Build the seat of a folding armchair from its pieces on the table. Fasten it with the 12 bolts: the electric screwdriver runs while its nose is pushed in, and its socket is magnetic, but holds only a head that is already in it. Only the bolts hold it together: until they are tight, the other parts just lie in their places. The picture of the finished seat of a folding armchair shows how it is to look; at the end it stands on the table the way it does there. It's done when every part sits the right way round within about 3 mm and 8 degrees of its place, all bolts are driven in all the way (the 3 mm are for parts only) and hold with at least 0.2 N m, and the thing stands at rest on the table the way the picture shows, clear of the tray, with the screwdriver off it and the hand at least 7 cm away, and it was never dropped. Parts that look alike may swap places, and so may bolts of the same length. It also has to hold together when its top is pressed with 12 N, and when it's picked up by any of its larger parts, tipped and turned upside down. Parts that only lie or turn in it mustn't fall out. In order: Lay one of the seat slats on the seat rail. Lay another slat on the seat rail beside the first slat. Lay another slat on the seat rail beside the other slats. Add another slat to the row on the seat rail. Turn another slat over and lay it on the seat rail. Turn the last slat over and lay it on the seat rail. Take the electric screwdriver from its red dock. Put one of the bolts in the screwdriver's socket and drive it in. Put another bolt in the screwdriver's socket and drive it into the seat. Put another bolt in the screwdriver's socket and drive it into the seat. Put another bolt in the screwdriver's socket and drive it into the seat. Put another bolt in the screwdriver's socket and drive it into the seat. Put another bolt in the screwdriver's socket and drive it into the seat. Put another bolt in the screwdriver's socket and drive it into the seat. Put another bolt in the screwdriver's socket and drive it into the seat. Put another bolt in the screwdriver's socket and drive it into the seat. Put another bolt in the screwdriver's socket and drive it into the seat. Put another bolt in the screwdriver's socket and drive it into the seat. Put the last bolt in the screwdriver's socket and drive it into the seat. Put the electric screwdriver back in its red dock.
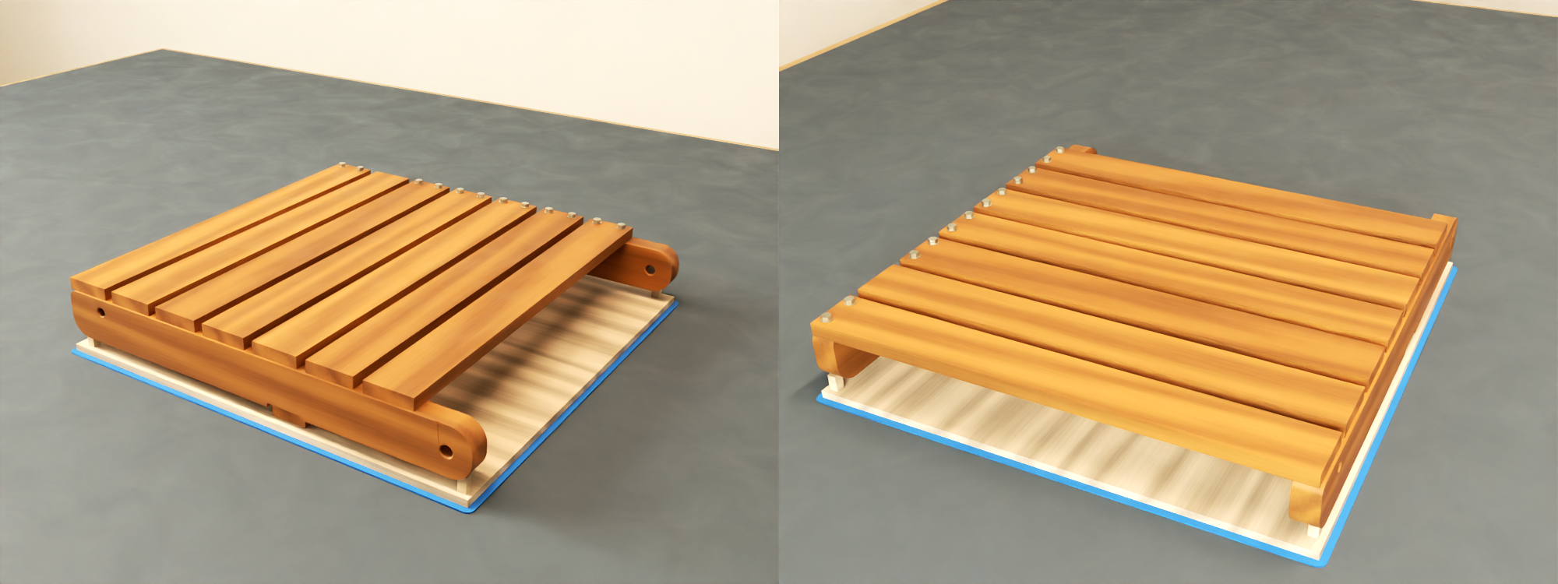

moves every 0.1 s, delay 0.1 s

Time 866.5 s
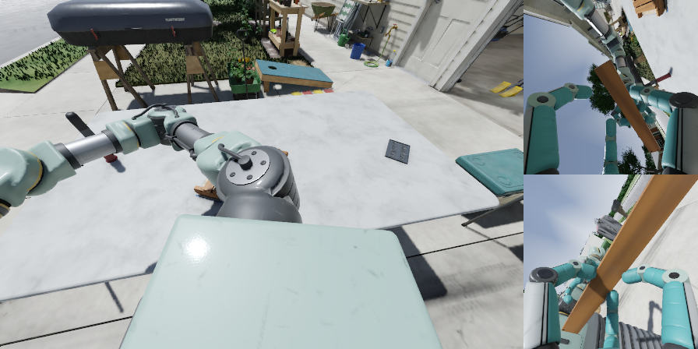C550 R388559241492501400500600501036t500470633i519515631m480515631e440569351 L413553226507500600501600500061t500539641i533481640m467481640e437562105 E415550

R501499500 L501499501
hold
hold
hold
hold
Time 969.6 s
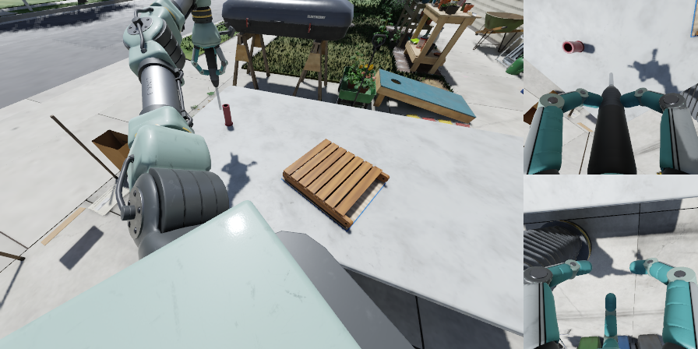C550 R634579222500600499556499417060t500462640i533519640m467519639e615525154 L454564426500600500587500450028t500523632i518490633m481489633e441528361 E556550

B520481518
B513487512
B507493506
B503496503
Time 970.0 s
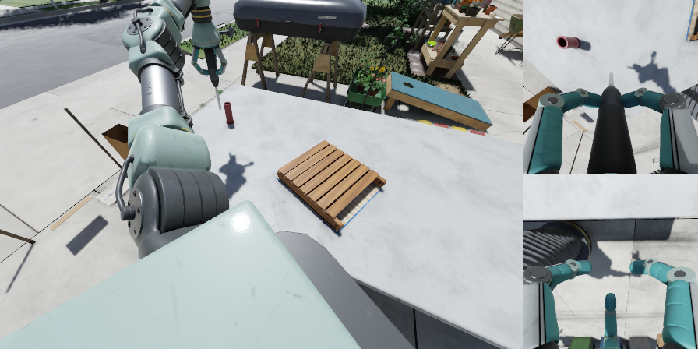C550 R633578222500600499556499417060t500462640i533519640m467519639e614525154 L453564426500600500587500450028t500523632i518490633m481489633e441528361 E556550

B503493505
B506485511
B510476517
B513468522
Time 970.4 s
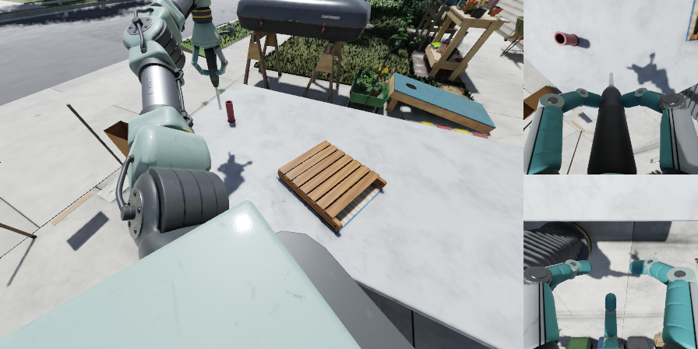C551 R634577221501600499556499417060t500462640i533519640m467519639e617525153 L454565426501600499587499450028t500523632i518489633m481489633e444528360 E556550

B517461526
B520455531
B522450535
B524445539
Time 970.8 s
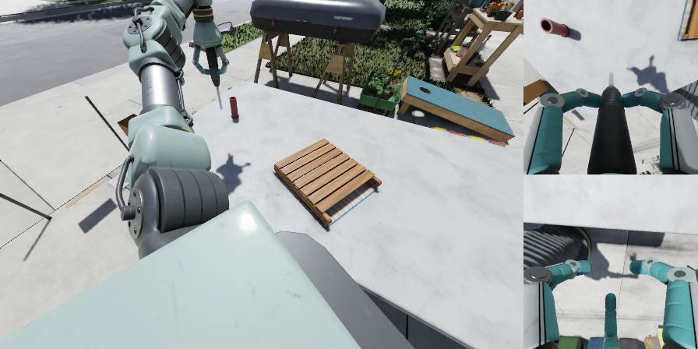C550 R635578221500600500556499417060t500462640i533519640m467519639e616526154 L455564426500600500587500450028t500523632i518490633m481489633e443528361 E556550

B526441542
B528438544
B529437544
B529436545
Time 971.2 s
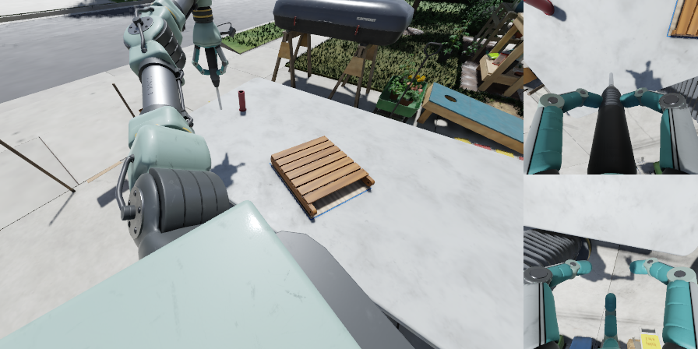C550 R635578221501600499556499417060t500462640i533519640m467519639e616525154 L454564426500600499587499450028t500523632i518490633m481489633e443528361 E556550

Li476510482 B529436545
B528437544
B527440542
L499497498 B525444540
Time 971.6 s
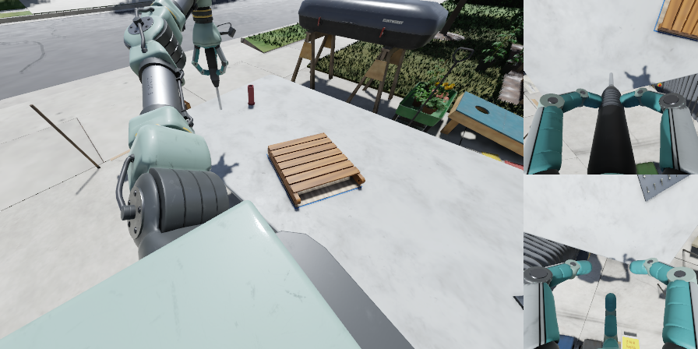C550 R634578222500600499556499417060t500462640i533519640m467519639e616525154 L454564427500600499587500450028t500523632i518489633m481489633e442528361 E556550

Li477511482 B523448536
B521453532
B518459529
Lm524510483 B515467524
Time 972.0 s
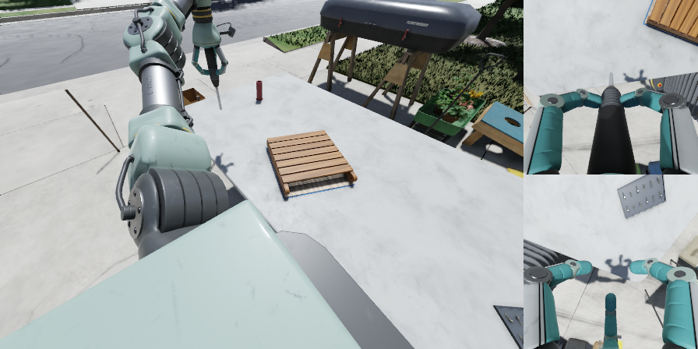C550 R634578222500600500556499417060t500462640i533519640m467519639e615525155 L454564427500600500587500450028t500523632i518489633m481489633e442528361 E556550

Lt500486492 B511474518
B508482513
B504490508
Lm523510483
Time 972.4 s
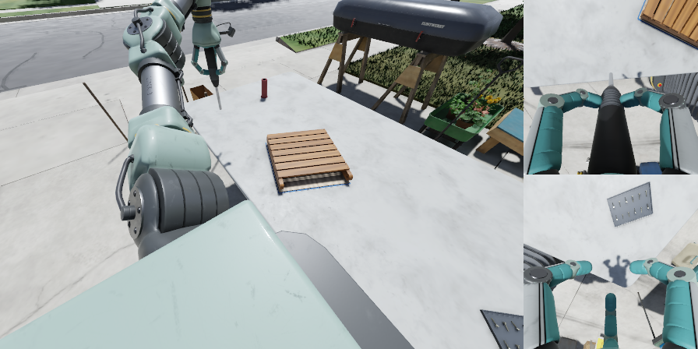C550 R634579222500600500556500417060t500462640i533519640m467519639e615525154 L453564426500600500587500450028t500523632i518489633m481489633e441528361 E556550

Lt500487492i477510483
hold
hold
hold
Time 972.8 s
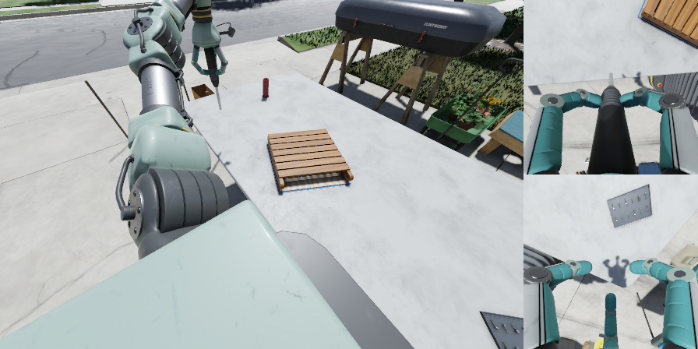C550 R634578222501600499556499417060t500462640i533519640m467519639e616525154 L454564426500600499587499450028t500522632i518489633m481489633e443528361 E556550

hold
Li478510483
hold
hold
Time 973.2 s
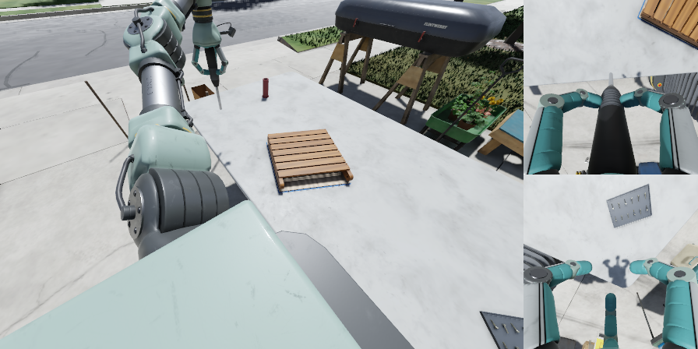C550 R634578222500600499556499417060t500462640i533519640m467519639e615525154 L454564426500600499587500450028t500522632i518489633m481489633e442528361 E556550

hold
hold
hold
hold
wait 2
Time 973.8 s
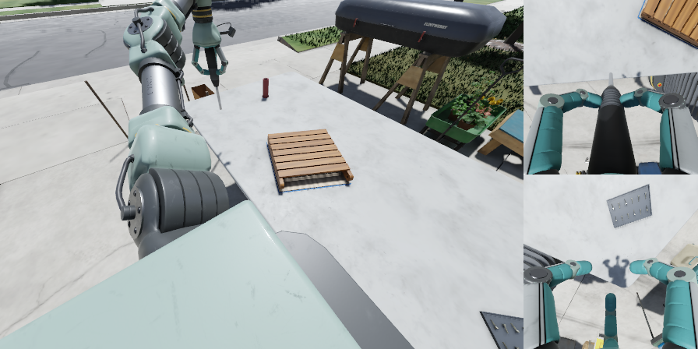C550 R634578222501600499556499417060t500462640i533519640m467519639e616525154 L454564426500600499587500450028t500522632i518489633m481489633e442528361 E556550

E496500
E478500
E449500
E416500
E386500
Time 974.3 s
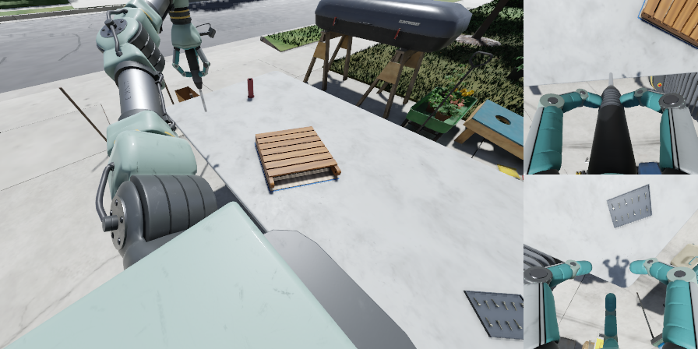C550 R634578238501600499566499425060t500462640i533519640m467519639e624525169 L430564419500600499592499461028t500522632i518489633m481489633e427528353 E549550

E364500
E351500
E351500
E362500
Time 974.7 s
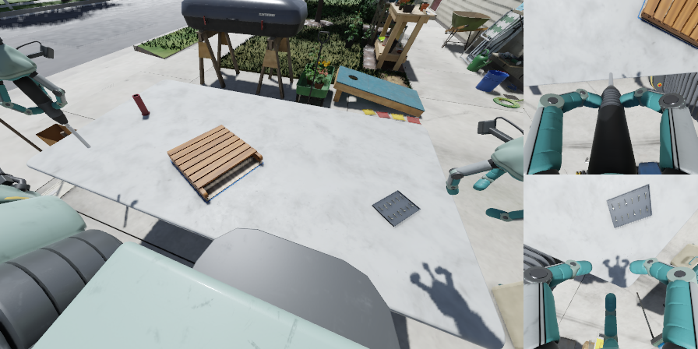C550 R609578310501600500596499473060t500462640i533519640m467519639e638525247 L339564350501600500598499518028t500522632i518489633m481489633e372528293 E515550

E385500
E416500
E451500
hold
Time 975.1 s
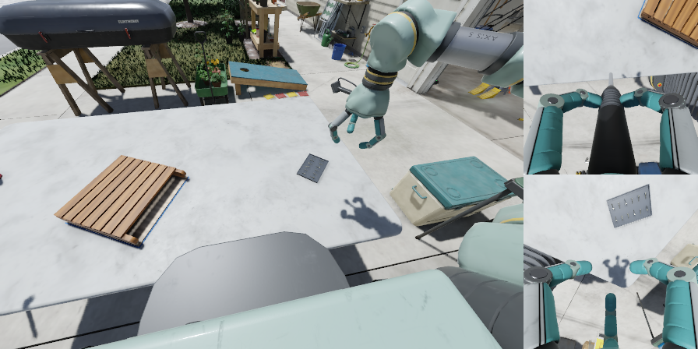C550 R559578351501600500598499521060t500462640i533519640m467519639e615525309 L302564262501600500579499561028t500522632i518489633m481489633e358528227 E488550

Lm523509483
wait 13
Li477510482
hold
hold
hold
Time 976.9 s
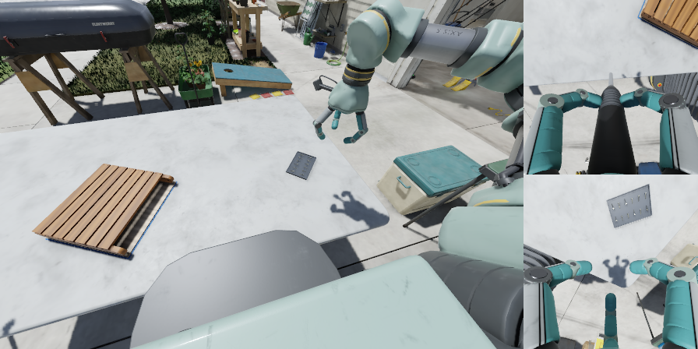C550 R553578354501600500597499526060t500462640i533519640m467519639e611525314 L300564252501600500576499565028t500522632i518489633m481489633e358528220 E485550

hold
hold
hold
Lt500488493
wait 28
B501503500
B504512501
B506519501
Lm524509483 B506518501
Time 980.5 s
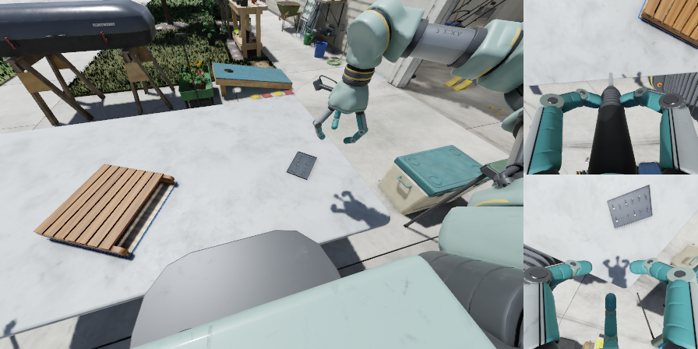C550 R553578354500600500597500526060t500462640i533519640m467519639e609525314 L300563252500600500576500565028t500523632i518489633m481489633e357528220 E485550

hold
hold
Li478510483
hold
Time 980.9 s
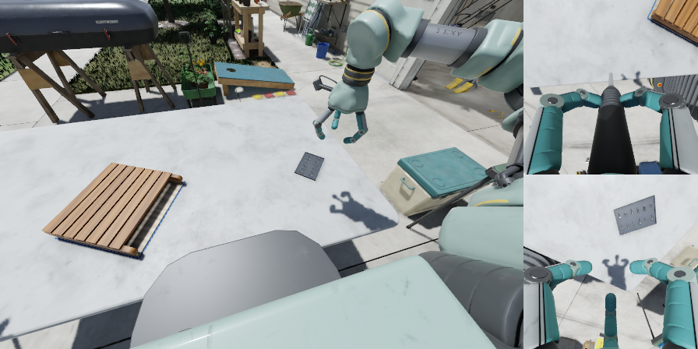C550 R554578354502600500597498526060t500462640i533519640m467519639e614525314 L301566252501600500576499565028t500522632i518489633m481488633e361528219 E485550

hold
Li477510482
hold
hold
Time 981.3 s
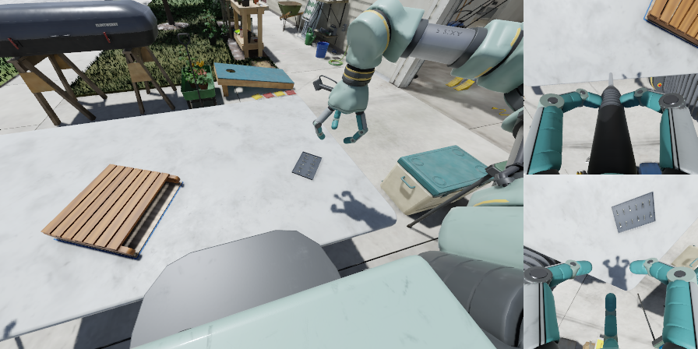C550 R553578354501600500597499526060t500462640i533519640m467519639e610525314 L300564252501600500576500565028t500522632i518489633m481488633e358528220 E485550

Li478510483
hold
hold
Li477510482
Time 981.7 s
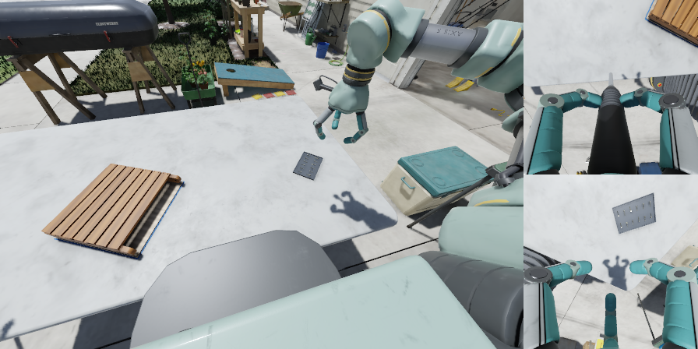C550 R554578354501600500597499526060t500462640i533519640m467519639e611525314 L301564252501600500576500565028t500522632i518489633m481488633e358528220 E485550

hold
hold
Li478510483
hold
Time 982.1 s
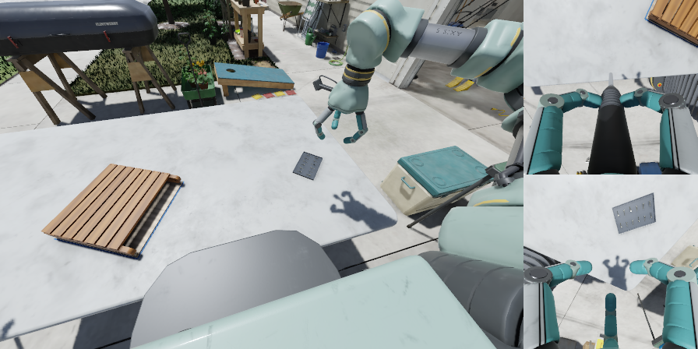C550 R553578354501600500597499526060t500462640i533519640m467519639e611525314 L300564252501600500576499565028t500522632i518489633m481488633e359528220 E485550

Li477510482
hold
hold
Li478510483
hold
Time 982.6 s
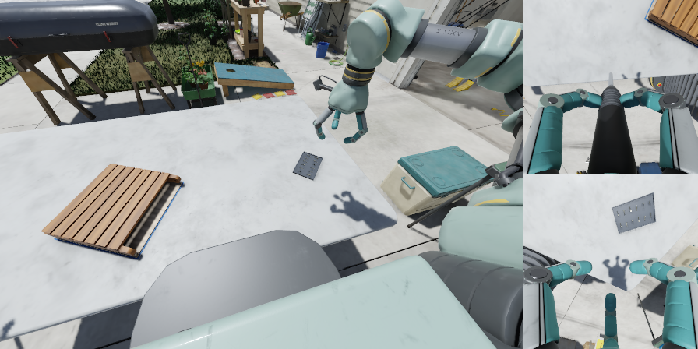C550 R553578354501600500597499526060t500462640i533519640m467519639e611525314 L300564252501600500576499565028t500522632i518489633m481488633e358528220 E485550

Li477510482
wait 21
Lm524509482
hold
hold
hold
hold
hold
hold
hold
hold
hold
hold
hold
hold
hold
hold
hold
R502502501t500502498i498499500m502499500
R502507504500499500500t500505497i495497498m506497498
R502517510500497500500t500507496i492495497m509495497
R503529517500494500500t500506497i492495497m508495497
